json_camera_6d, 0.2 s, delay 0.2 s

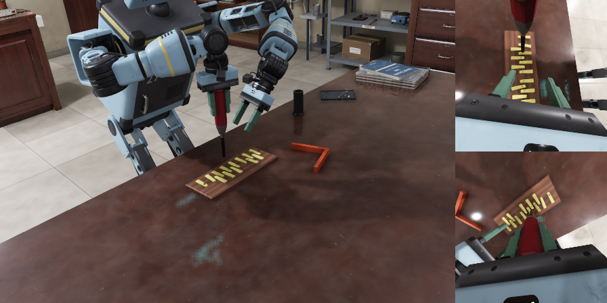R -22 -123 1258, 7 87 48, -92 25 -31, 33. L 47 -87 1368, -47 87 12, -51 -38 77, 62. Base. Camera 731, -8 -87 -48
{"right": {"position": [-0.022, -0.123, 1.258], "rotation": [0.392, 0.418, -0.819, -0.917, 0.250, -0.312], "gripper": 0.033}, "left": {"position": [0.047, -0.087, 1.368], "rotation": [-0.722, -0.304, -0.621, -0.506, -0.379, 0.774], "gripper": 0.062}, "base": [0.000, 0.000, 0.000]}

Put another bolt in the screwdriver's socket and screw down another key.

{"right": {"position": [-0.011, -0.136, 1.263], "rotation": [0.392, 0.417, -0.820, -0.917, 0.250, -0.311], "gripper": 0.000}, "left": {"position": [0.073, -0.100, 1.392], "rotation": [-0.713, -0.207, -0.670, -0.586, -0.349, 0.732], "gripper": 0.058}, "base": [0.000, 0.000, 0.000]}
